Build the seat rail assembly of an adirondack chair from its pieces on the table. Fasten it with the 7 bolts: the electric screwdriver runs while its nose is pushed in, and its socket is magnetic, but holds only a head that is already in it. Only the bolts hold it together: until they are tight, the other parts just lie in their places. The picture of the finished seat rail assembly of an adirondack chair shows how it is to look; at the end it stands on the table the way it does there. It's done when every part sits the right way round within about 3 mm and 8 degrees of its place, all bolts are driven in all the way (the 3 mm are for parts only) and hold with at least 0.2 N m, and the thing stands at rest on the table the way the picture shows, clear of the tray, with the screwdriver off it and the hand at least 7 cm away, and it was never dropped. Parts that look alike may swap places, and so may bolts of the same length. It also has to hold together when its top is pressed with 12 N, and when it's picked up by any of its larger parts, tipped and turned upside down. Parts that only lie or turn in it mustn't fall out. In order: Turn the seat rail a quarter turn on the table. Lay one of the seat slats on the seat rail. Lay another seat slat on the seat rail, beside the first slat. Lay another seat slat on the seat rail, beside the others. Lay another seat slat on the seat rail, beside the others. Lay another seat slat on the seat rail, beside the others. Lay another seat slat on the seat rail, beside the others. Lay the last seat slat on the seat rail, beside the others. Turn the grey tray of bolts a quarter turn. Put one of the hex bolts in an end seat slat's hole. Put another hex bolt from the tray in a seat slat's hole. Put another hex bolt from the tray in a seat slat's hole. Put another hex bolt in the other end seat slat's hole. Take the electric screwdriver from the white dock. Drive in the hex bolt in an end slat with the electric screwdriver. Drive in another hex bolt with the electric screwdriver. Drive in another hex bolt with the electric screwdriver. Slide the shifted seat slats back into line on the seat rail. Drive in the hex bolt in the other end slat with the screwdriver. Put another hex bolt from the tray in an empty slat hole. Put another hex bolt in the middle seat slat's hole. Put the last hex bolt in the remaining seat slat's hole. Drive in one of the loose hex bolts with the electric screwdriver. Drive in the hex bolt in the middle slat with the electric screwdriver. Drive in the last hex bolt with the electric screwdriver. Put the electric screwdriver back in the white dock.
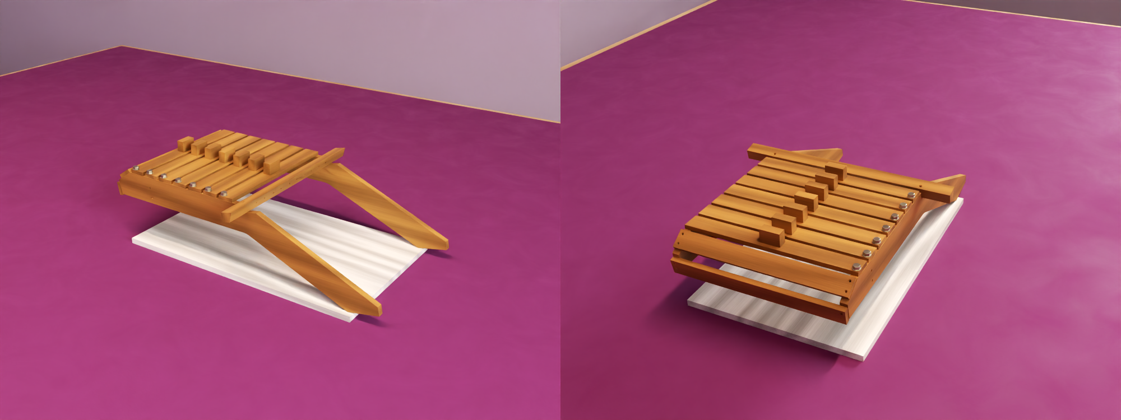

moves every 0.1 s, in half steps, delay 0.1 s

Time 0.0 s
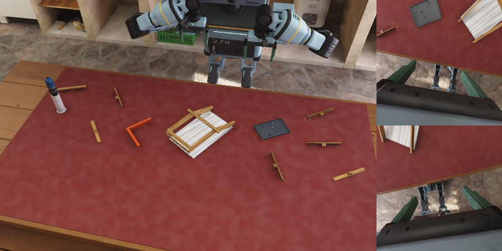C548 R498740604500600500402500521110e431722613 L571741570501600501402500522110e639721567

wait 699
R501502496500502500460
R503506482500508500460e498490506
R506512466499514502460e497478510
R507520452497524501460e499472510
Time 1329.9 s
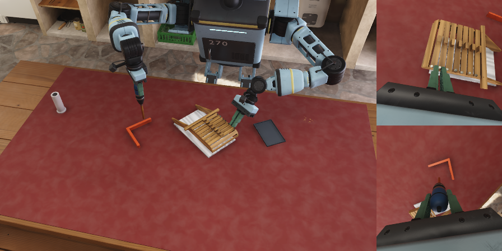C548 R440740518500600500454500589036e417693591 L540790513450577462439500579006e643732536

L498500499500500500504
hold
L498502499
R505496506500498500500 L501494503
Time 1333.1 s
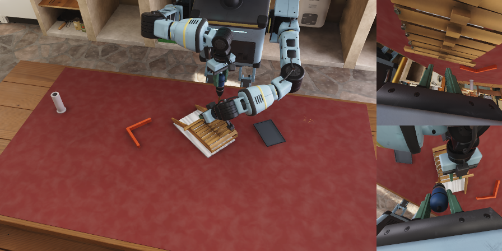C548 R526742530499600500420500439036e457690563 L508781522457570557420501439030e599734528

hold
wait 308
L500510500498500499500
L501522498
L501524498498502499500
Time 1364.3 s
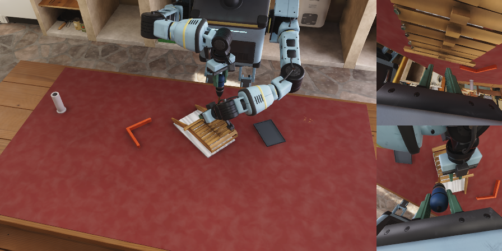C548 R526742529500600500420500440036e456690563 L508782522457570557421501439030e599734528

L501520498
L500518500
L502516501
L502510501
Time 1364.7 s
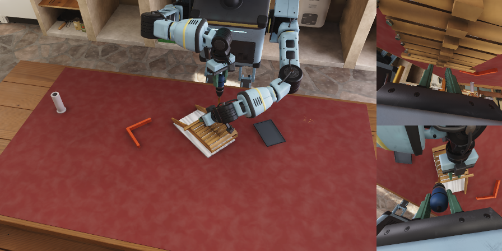C548 R526742529500600500420500440036e456690563 L508786522458571557420500440030e598736528

hold
hold
L500500500499500502480
hold
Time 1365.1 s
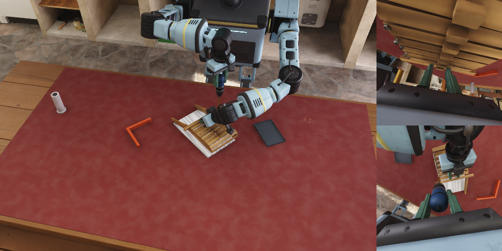C548 R526742529500600500420500440036e456690563 L508788522458571557420500440030e598737528

L500500500500500500500
hold
hold
hold
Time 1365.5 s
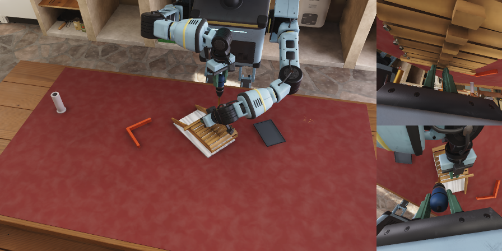C548 R526742529500600500420500440036e456690563 L508788522458571557420500440017e598737528

hold
hold
hold
hold
hold
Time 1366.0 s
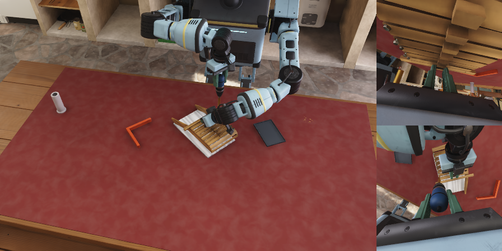C548 R526742529500600500420500440036e456690563 L508788522458571557420500440016e598737528

L500502500
L501504498
L500508500
L502512501
L502514501
